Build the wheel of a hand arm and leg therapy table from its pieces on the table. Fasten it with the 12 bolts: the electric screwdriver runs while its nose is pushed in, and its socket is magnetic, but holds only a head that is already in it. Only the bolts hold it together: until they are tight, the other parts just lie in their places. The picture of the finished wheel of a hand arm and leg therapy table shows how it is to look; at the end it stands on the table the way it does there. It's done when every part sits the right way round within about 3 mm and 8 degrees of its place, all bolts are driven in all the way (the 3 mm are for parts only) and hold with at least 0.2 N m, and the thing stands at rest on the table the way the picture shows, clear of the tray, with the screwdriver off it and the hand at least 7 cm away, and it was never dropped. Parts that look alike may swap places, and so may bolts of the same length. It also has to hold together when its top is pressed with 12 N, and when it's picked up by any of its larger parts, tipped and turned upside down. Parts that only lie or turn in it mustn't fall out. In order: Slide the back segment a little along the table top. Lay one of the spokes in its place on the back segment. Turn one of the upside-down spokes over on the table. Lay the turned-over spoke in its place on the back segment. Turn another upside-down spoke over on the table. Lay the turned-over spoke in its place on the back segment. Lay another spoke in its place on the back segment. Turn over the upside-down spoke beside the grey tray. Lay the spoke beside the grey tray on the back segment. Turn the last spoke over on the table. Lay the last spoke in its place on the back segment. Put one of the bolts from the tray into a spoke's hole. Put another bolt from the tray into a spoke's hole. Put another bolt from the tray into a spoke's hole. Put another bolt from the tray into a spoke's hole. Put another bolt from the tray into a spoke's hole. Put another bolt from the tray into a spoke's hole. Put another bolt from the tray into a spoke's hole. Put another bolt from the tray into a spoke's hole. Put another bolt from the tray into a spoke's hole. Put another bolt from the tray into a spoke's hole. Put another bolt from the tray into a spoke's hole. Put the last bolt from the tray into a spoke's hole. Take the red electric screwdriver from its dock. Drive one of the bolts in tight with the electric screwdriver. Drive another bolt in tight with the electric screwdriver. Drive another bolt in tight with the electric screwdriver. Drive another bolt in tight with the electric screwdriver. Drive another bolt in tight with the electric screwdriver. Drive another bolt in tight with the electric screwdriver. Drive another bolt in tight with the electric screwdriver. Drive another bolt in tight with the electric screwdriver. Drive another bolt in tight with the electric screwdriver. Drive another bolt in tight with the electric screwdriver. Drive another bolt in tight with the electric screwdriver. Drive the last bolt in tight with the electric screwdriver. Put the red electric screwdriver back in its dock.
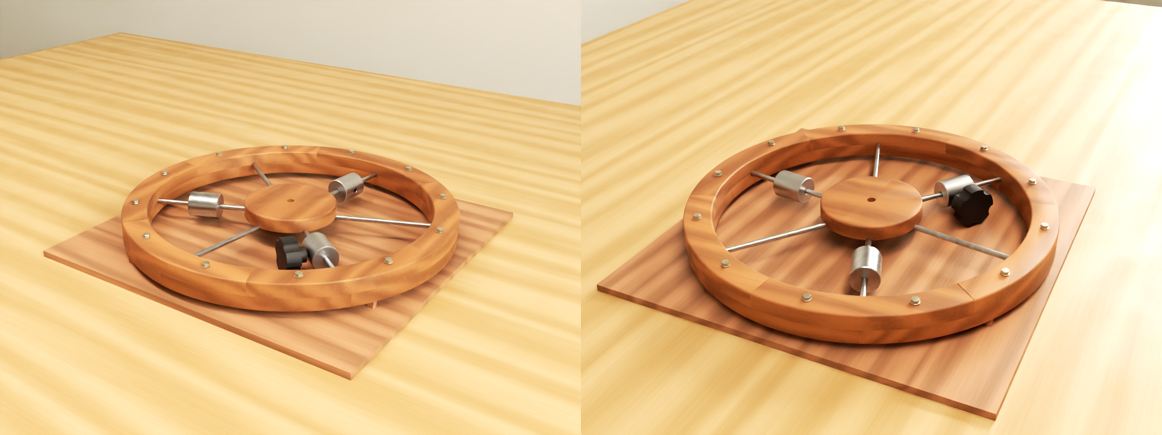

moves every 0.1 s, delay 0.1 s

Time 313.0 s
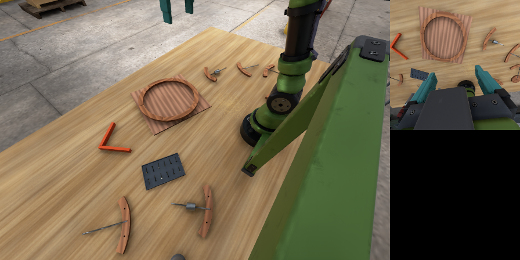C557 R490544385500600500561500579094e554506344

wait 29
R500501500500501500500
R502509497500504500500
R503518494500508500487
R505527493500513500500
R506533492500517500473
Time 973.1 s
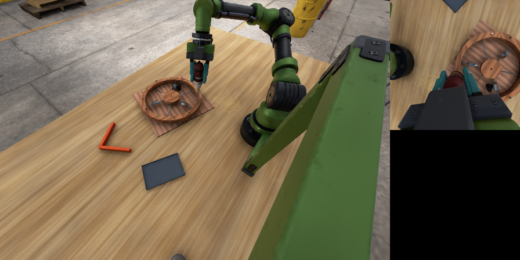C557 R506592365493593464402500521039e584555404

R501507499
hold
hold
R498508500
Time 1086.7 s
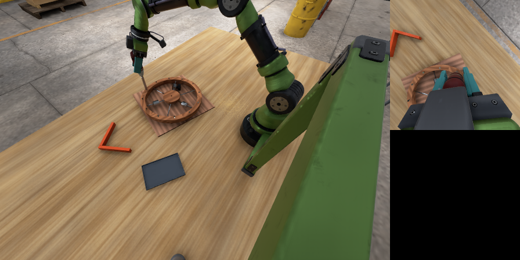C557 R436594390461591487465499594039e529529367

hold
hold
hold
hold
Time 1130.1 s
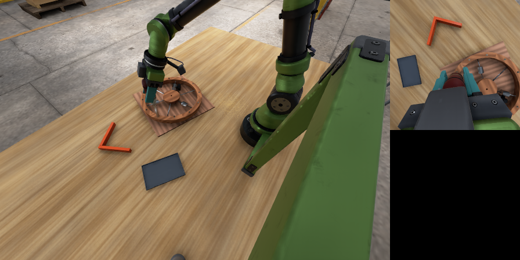C557 R458594344461591487465498594039e550507344

hold
R500508500
hold
hold
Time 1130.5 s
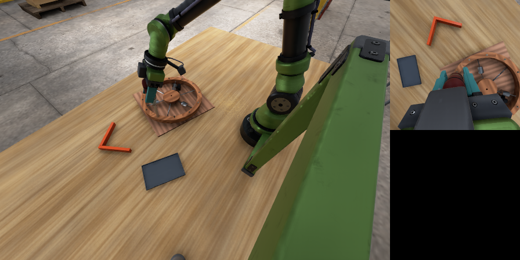C557 R458594344461591487465499594039e550507344

R500509499
hold
hold
R501508500
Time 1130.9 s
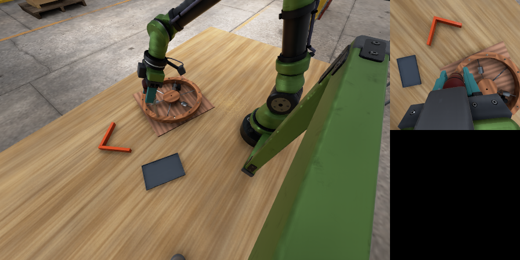C557 R458594344461591487465498594039e550507344

hold
hold
R500508499
hold
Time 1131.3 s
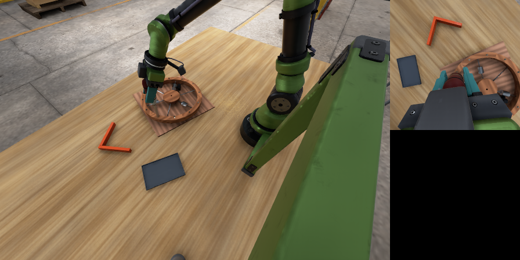C557 R458594344461591487465498594039e550507344

hold
R501509500
hold
hold
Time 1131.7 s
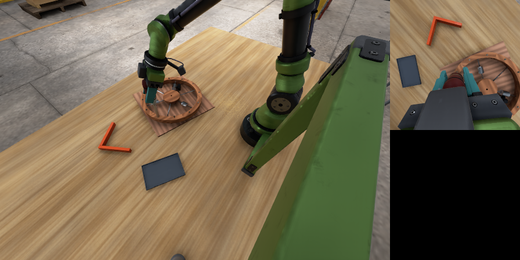C557 R458594344461591487465499594039e550507344

R500508499
hold
hold
R501508500
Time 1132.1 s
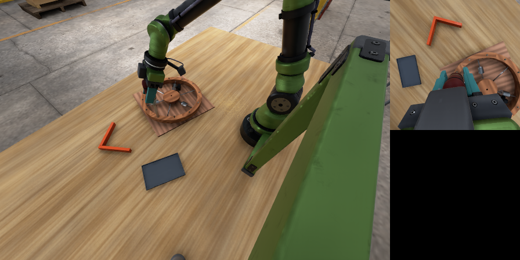C557 R458594344461591487464498593039e550507344

R501509500
hold
hold
R501508500
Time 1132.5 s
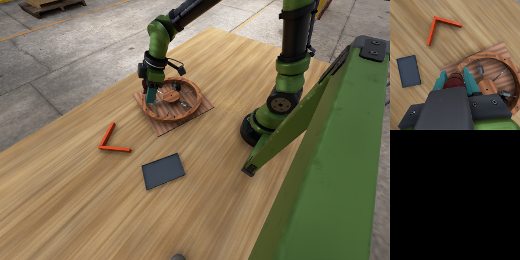C557 R458594344461591487465498594039e550507344

hold
hold
hold
R500509500
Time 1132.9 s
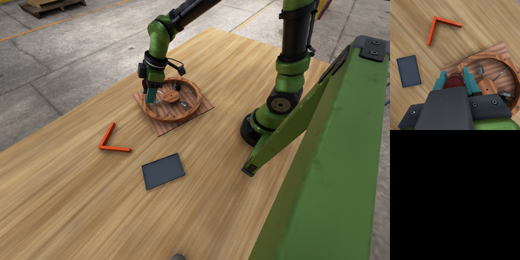C557 R458594344461591487465498594039e550507344

hold
hold
hold
hold
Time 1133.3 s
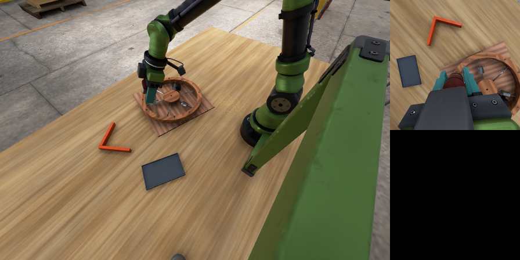C557 R458594344461591487465499594039e550507344

hold
hold
hold
hold
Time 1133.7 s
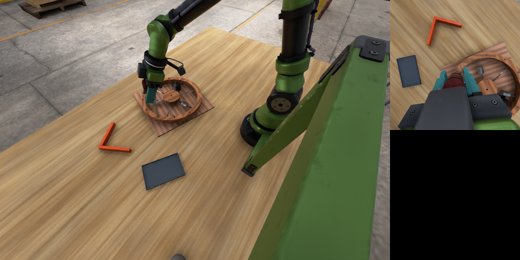C557 R458594344461591487465499594039e550507344

hold
hold
hold
hold
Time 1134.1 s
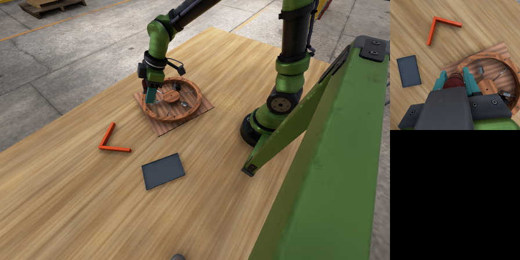C557 R458594344461591487465499594039e550507344

hold
hold
hold
hold
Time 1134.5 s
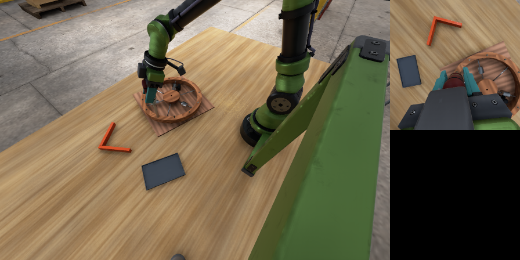C557 R458594344461591487465499594039e550507344

hold
hold
hold
hold
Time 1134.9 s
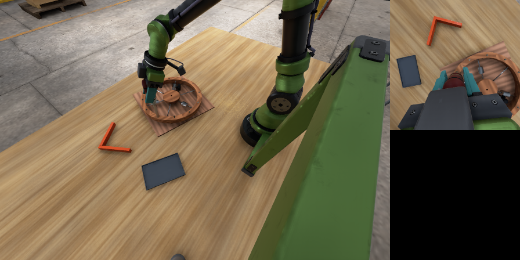C557 R458594344461591487465499594039e550507344

hold
hold
hold
hold
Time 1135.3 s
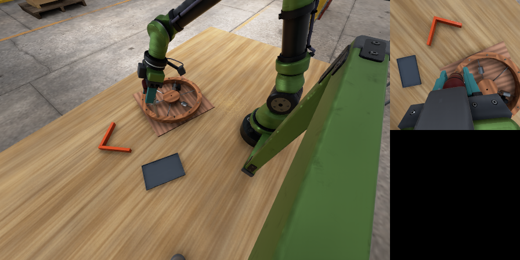C557 R458594344461591487465499594039e550507344

hold
hold
hold
hold
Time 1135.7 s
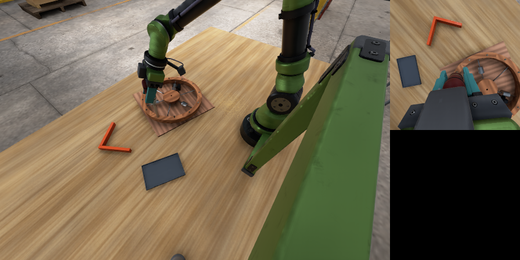C557 R458594344461591487465499594039e550507344

hold
hold
hold
hold
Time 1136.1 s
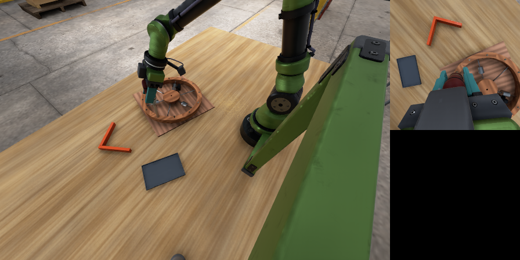C557 R458594344461591487465499594039e550507344

hold
hold
hold
hold
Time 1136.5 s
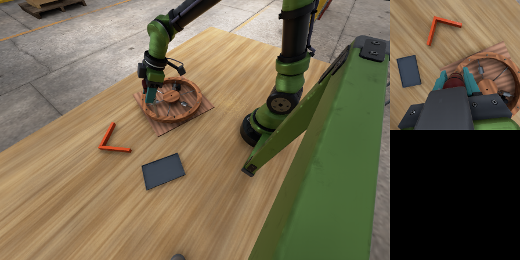C557 R458594344461591487465499594039e550507344

hold
hold
R501505500
R501499500
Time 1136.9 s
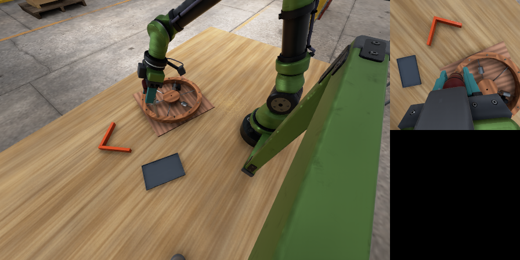C557 R458594344461591487465499594039e550507344

R501494500
R502491500
R503485500
R504483500
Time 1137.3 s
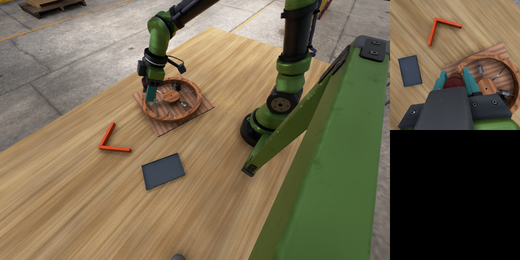C557 R459590344461591487465499594039e552506343

R513486499
R525490499
R532493498
R532494496
